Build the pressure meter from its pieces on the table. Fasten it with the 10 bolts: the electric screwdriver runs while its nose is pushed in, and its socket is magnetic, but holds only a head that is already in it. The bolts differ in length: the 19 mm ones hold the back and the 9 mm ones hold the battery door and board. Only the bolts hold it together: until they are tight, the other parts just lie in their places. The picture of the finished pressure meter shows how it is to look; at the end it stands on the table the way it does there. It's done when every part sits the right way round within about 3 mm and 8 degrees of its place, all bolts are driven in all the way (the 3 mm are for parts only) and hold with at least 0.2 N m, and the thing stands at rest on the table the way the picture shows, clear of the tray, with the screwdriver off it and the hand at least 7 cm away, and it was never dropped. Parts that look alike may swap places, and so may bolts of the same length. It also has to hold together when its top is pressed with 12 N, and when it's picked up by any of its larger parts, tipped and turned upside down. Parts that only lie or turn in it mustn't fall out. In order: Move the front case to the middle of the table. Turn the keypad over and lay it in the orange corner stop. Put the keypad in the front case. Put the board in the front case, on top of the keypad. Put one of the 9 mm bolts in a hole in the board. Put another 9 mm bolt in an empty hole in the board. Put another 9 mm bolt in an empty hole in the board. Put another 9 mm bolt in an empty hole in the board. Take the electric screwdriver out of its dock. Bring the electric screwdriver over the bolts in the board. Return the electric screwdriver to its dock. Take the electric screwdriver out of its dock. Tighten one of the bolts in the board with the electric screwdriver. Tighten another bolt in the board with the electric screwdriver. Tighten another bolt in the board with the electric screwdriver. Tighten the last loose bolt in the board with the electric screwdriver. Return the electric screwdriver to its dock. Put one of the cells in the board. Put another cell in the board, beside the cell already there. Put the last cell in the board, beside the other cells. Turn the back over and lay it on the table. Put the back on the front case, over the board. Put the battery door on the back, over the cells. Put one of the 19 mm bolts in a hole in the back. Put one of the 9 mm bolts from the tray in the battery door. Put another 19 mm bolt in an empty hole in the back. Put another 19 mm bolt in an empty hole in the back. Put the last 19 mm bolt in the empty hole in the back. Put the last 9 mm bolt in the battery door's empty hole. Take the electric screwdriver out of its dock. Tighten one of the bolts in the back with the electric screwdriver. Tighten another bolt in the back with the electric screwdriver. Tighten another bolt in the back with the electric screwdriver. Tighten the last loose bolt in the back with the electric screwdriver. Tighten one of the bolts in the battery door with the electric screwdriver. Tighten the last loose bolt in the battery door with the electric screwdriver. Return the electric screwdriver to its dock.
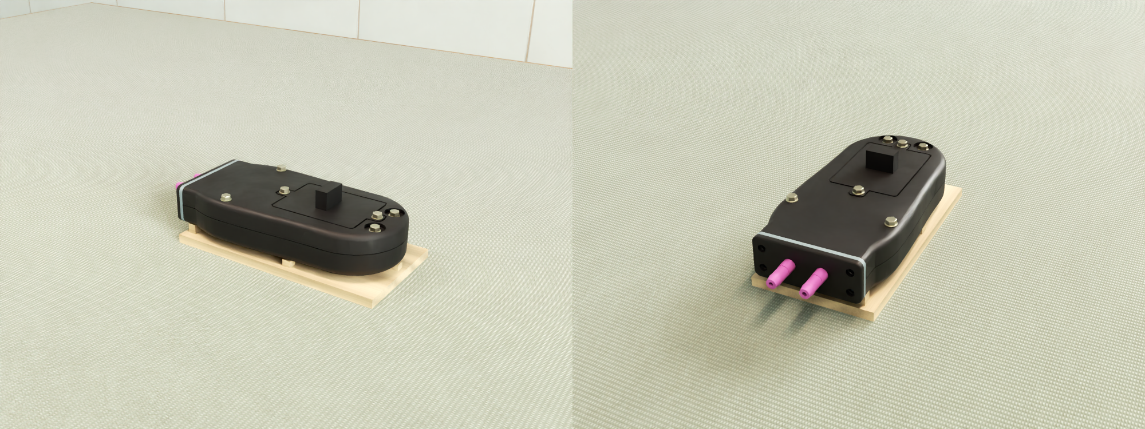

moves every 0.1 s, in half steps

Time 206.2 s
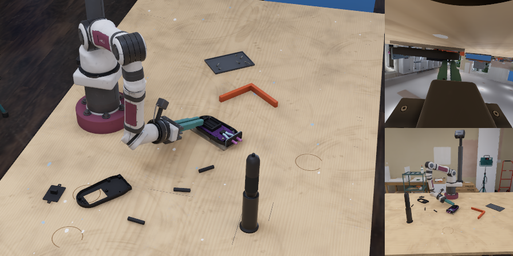C538 R503785626570528566431501572006

hold
hold
R499502498
R501502497
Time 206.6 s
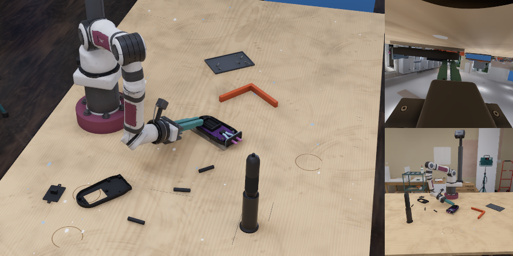C538 R502785626570528566431501572006

hold
hold
R501500502
hold
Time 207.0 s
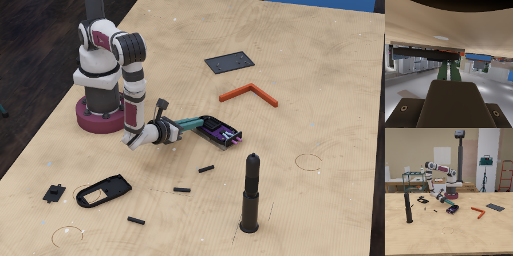C538 R503785626570528566431501572006

hold
hold
R500502500
hold
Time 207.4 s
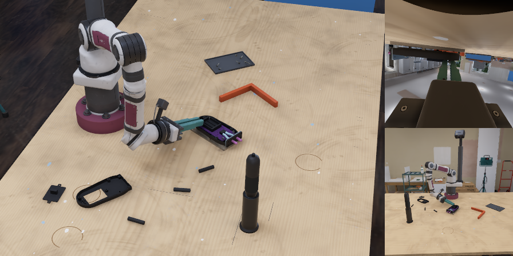C538 R503785626570528566431501572006

hold
hold
hold
hold
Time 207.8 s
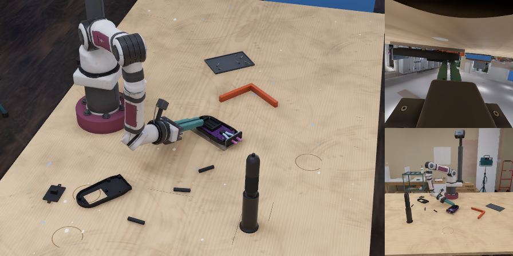C538 R503785626570528566431501572006

hold
hold
hold
hold
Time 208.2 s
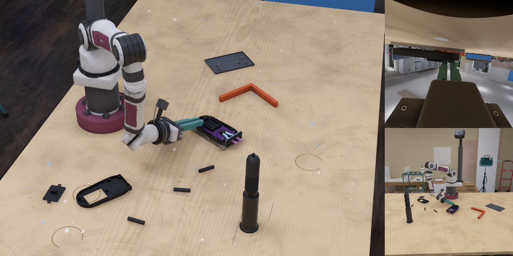C538 R503785626570528566431501572006

hold
hold
hold
hold
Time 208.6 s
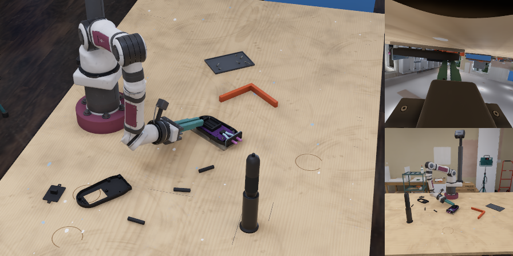C538 R503785626570528566431501572006

hold
hold
hold
hold
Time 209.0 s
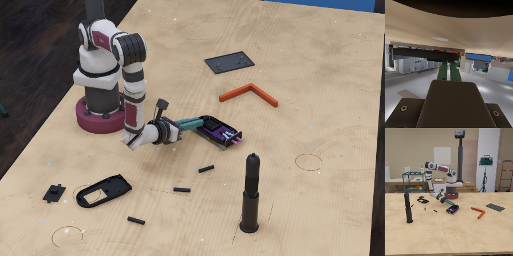C538 R503785626570528566431501572006

hold
R500502500
hold
hold
